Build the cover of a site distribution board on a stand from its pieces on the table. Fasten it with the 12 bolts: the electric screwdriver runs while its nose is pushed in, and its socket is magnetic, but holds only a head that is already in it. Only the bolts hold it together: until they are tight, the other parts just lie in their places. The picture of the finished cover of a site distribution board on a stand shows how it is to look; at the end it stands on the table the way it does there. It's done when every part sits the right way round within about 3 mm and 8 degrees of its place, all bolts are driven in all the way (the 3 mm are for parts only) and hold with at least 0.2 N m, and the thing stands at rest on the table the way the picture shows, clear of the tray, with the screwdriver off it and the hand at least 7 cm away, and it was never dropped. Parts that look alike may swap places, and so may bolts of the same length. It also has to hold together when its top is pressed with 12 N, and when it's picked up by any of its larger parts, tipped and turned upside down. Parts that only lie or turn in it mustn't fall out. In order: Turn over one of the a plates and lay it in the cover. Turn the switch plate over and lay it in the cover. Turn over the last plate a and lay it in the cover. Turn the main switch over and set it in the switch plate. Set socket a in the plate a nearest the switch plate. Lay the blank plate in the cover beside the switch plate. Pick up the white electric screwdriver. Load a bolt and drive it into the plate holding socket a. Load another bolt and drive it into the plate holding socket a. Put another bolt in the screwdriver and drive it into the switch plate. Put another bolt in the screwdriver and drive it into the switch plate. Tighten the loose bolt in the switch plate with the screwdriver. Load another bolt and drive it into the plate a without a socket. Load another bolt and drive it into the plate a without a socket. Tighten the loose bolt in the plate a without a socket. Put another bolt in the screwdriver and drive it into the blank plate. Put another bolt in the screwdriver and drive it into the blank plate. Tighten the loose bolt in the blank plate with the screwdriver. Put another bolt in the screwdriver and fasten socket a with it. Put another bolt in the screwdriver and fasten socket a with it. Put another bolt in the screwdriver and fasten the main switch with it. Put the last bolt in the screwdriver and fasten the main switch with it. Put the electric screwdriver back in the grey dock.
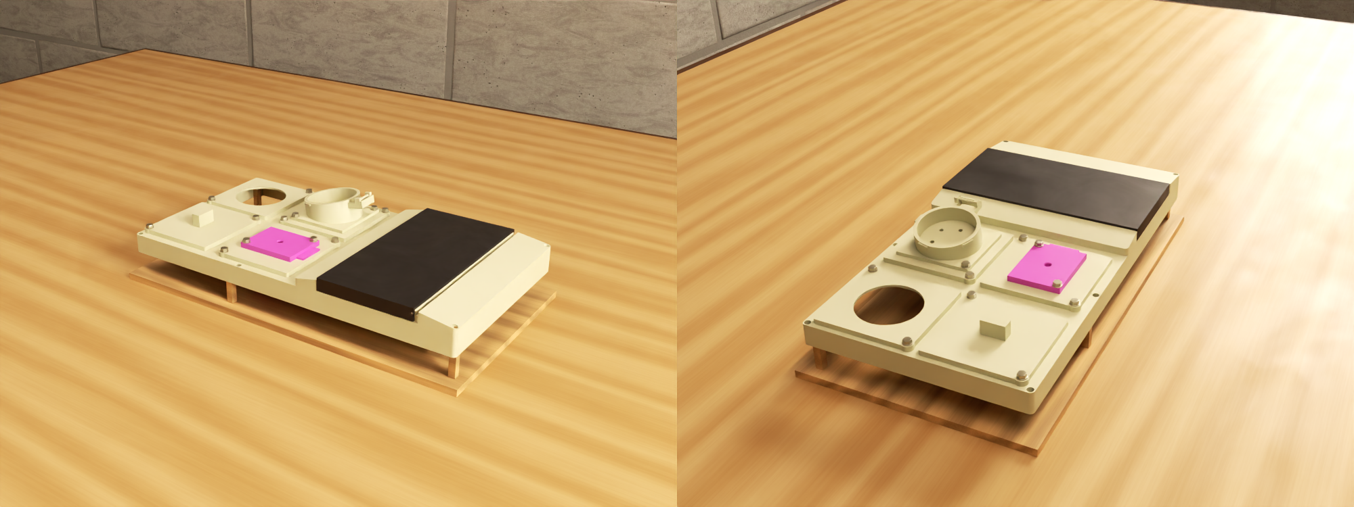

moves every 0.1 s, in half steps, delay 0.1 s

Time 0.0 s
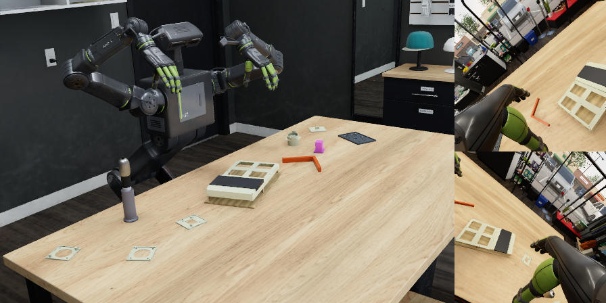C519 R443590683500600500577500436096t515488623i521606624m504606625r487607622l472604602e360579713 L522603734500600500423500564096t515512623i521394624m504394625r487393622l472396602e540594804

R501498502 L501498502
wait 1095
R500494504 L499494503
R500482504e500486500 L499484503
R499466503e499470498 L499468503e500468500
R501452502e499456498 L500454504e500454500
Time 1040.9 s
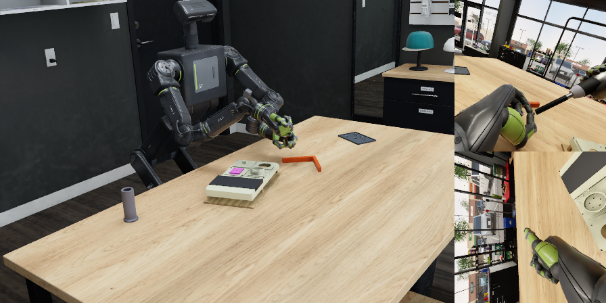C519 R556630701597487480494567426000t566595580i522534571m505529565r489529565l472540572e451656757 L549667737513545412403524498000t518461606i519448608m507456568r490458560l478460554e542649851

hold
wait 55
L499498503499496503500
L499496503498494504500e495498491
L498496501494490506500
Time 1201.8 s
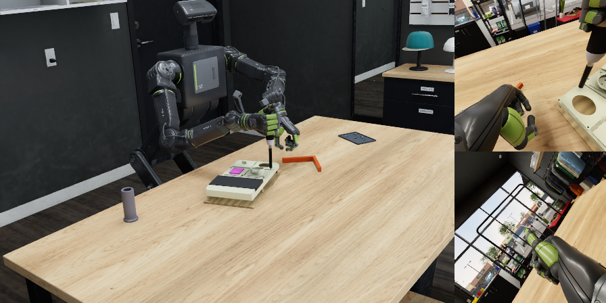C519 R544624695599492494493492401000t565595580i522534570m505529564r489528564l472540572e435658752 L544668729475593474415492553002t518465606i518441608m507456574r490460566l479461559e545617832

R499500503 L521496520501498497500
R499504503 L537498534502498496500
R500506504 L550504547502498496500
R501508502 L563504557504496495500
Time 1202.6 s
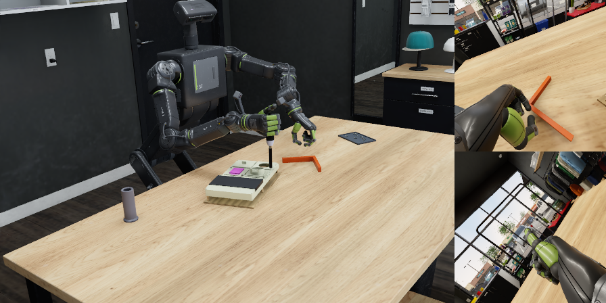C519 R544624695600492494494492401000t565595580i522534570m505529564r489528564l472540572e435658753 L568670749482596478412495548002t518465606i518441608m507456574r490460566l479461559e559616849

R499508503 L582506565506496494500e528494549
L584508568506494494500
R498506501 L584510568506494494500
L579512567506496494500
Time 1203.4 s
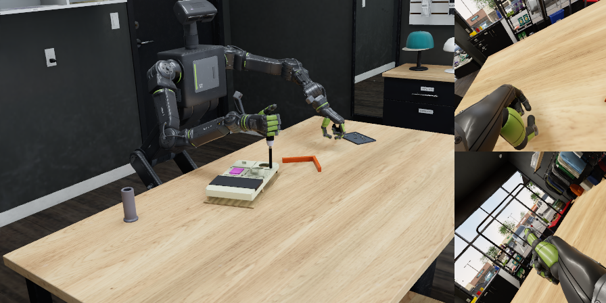C519 R544625695600492494494491401000t565595580i522534570m505529564r489528564l472540572e435658753 L604674778492599485409499541002t518465606i518441608m507456574r490460566l479461559e568615870

L579500567506496494500e509492534
L579502564506496494500
L577504561505496492500
L578506562505494492500
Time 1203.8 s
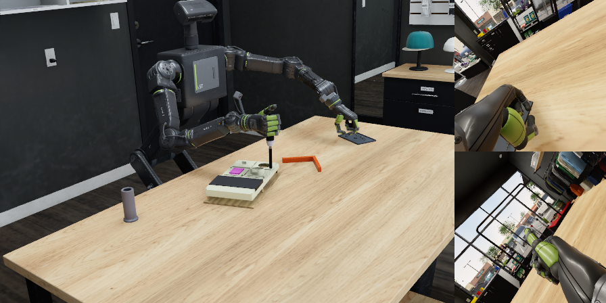C519 R545625695600492494494491401000t565595580i522534570m505529564r489528564l472540572e435658753 L622675792497599489408502538002t518465606i518441608m507456574r490460566l479461559e569614877

L578504565506494494500
L566502558504496495500e501496509
L551502549504496495500
L537498534
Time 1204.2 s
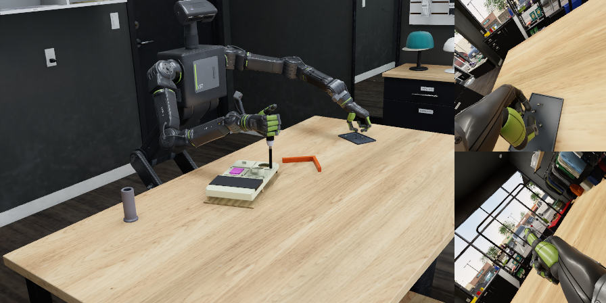C519 R545625695600492494494491401000t565595580i522534570m505529564r489528564l472540572e435658753 L635676804501600492407504536002t518465606i518441608m507456574r490460566l479461559e570614879

L521500520501498497500
L510498508
hold
hold
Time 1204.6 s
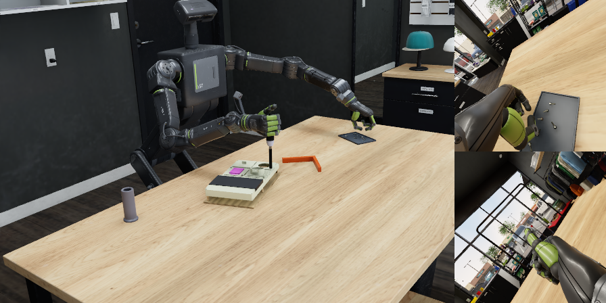C519 R545625695600492494494491401000t565595580i522534570m505529564r489528564l472540572e435658753 L640677808502600493406505534002t518465606i518441608m507456574r490460566l479461559e570614880

hold
hold
hold
hold
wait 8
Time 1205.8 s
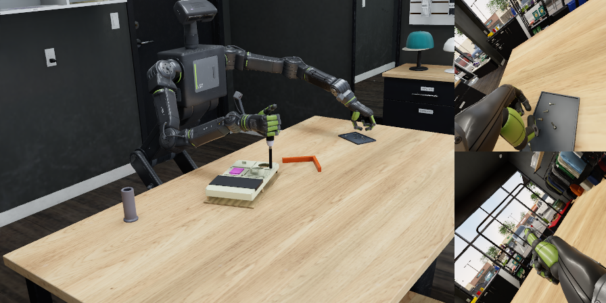C519 R545625695600492494494491401000t565595580i522534570m505529564r489528564l472540572e435658753 L640676808502600493406505534002t518465606i518441608m507456574r490460566l479461559e570614880

hold
hold
hold
hold
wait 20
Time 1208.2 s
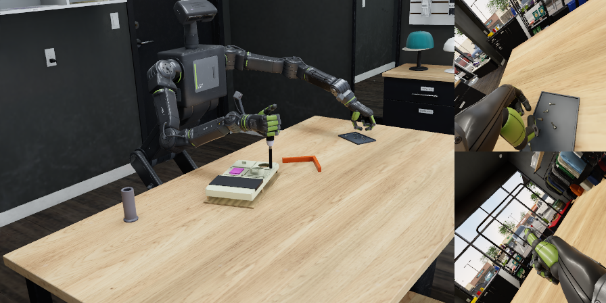C519 R545625695600492494494491401000t565595580i522534570m505529564r489528564l472540572e435658753 L640676808502600493406505534002t518465606i518441608m507456574r490460566l479461559e570614880

hold
hold
hold
hold
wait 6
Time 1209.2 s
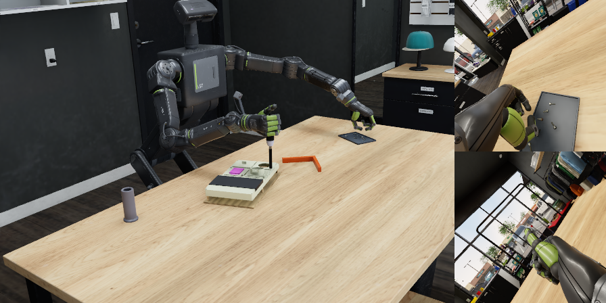C519 R545625695600492494494491401000t565595580i522534570m505529564r489528564l472540572e435658753 L640676808502600493406505534002t518465606i518441608m507456574r490460566l479461559e570614880

hold
hold
hold
hold
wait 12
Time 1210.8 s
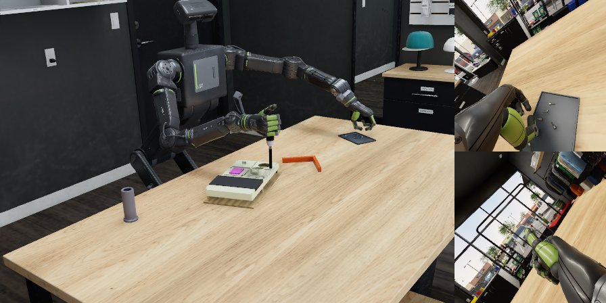C519 R545625695600492494494491401000t565595580i522534570m505529564r489528564l472540572e435658753 L640676808502600493406505534002t518465606i518441608m507456574r490460566l479461559e570614880

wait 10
L497498499
R498502501 L497500495502502499500
R498498501 L495506491502504499500
R498496501 L492512484500506500500
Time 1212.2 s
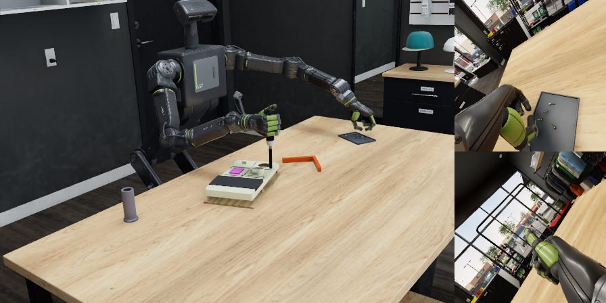C519 R545625695600492494494491401000t565595580i522534570m505529564r489528564l472540572e435658753 L640677807503600493407505535002t518465606i518441608m507456574r490460566l479461559e569615878

R497496499 L489518479500508500500
R496496493506500499500 L490518480500508500500
R492494484512500497500 L494518487502506499500
R491496470520500495500e496482479 L496516493
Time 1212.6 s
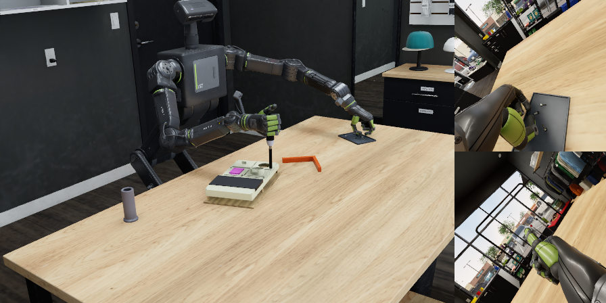C519 R544624694599492494494495400000t565595580i522534570m505528564r489528564l472540572e435657752 L639681803502600493409505540002t518465606i518441608m507456574r490460566l479461559e568617874

R489498460525500494500 L496514498
R488502458527500495500 L497508499
R488504458529500494500 L497504499
R488504458529500494500e497472476
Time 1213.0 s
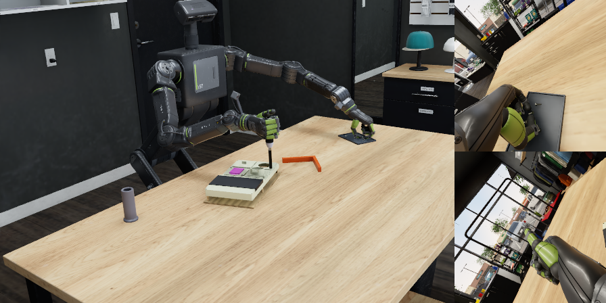C519 R542625685599489492494513401000t565595580i522534570m505528564r489527563l472540572e434652746 L638684802502600494409505541002t518465606i518441608m507456574r490460566l479461559e567619873

R489504460525502494500 Lt499496501i500505501
R494504471518502496500 Lt500496501
R496500482512500497500i500502494 L499500503i501505500
R496494490506500499500r500502495 Lt500498500i501505500
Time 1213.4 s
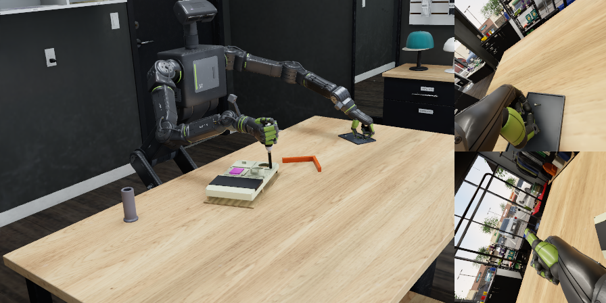C519 R541626677599487490494529405000t565595580i522533570m505528564r489527563l472540572e433648743 L638684802502600494409505541000t517462606i519445608m507456574r490460566l479461559e567619873

R497488495
R498482497 Lt500497500
R499480498e497484488 Lt500500499i500501499
R497480499 Lt500499498i500502498m500500497r500500497l500500498
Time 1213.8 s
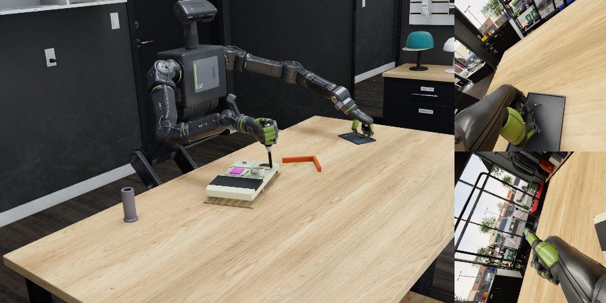C519 R541625676598486490495531405000t565595580i522533570m505528564r489527563l472540572e433646742 L638684802502600494409505541000t517461607i519448608m507456574r490460566l479461559e567619873

R498480501
R499478503 Lt500497499i500503499m500500497r500500497l501500497
R499472503 Lm500500497r500500497
R499474503 L498500504m500500497l501499498
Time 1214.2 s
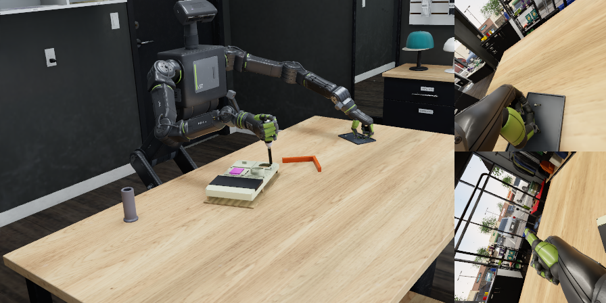C519 R540621675598486490494531405000t565595580i522533570m505528564r489527563l472540572e433644740 L638684802502600494409505541000t517461606i519448607m507456571r490460563l479461557e567619873

R499480503 Lm500500497r500499498
L498500504t501498499l500499499
R498494501 L499496503r500499499
L499490503l500500499
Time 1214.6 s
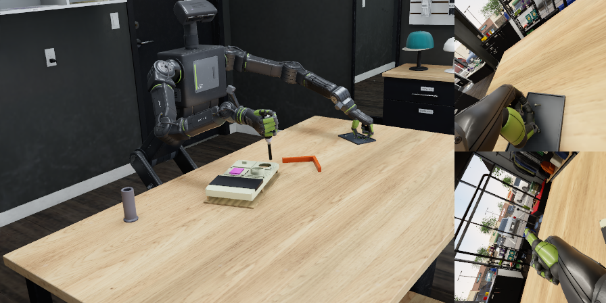C519 R540618675598486490495531405000t565595580i522533570m505528564r489527563l472540572e433643740 L638684802502600494409505541000t517461606i519448608m507456567r490459561l479460555e568619873

L499484503
L498480504
L497476502
L498478501
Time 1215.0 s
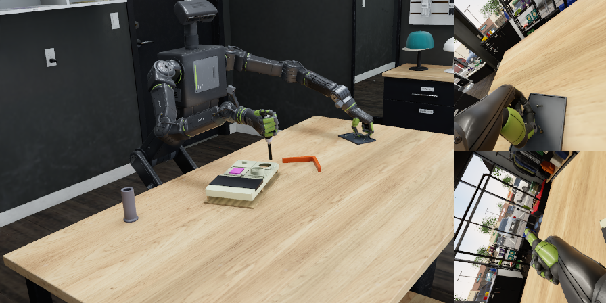C519 R540618675598486490495531405000t565595580i522533570m505528564r489527563l472540572e433643740 L638682802502600494409505541000t518461606i519448608m507456567r490459560l479460554e568618874

R499496503 L501482502
L499488503
hold
hold
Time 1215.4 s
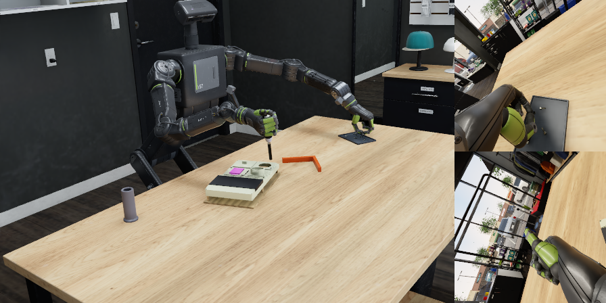C519 R540618675598486490495531405000t565595580i522533570m505528564r489527563l472540572e433643740 L639678802502600494409505541000t518461606i519448608m507456567r490459560l479460554e568616875

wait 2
L498498501
hold
Lt500498499
R500494504503498501500 L493496500497500499500
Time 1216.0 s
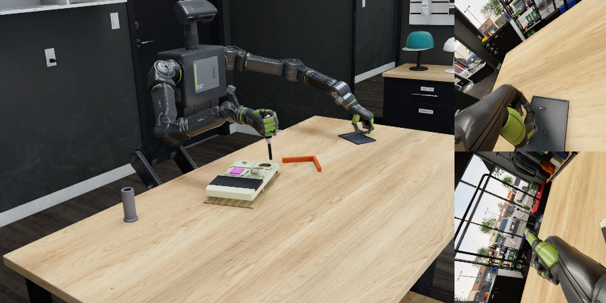C519 R541618675598486490495531405000t565595580i522533570m505528564r489527563l472540572e433643740 L639679802502600494409505541000t518461606i519448608m507456567r490459560l479460554e568616874

R506490510509496499500 L485496495496500500500
R516484518519496493500 L470496486492498502500e501496506
R531476528530492488500 L453494473489498505500
R540472534536490485500 L439492462484496505500
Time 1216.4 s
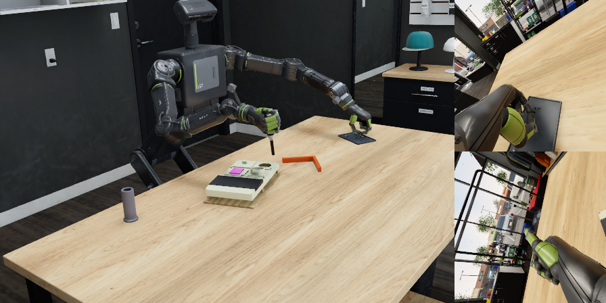C519 R544615679598482492500544410000t565595580i522533570m505528564r489527563l472540572e436641740 L633678798501599488408506540000t518461606i519448608m507456567r490459560l479460554e569615877

R538474535536490485500 L429494457481496507500
R531478531530490488500 L424492453480496505500
R523482521523492491500 L422490449480496505500e499508503
R512488512512496497500e511492495 L425488450478494506500
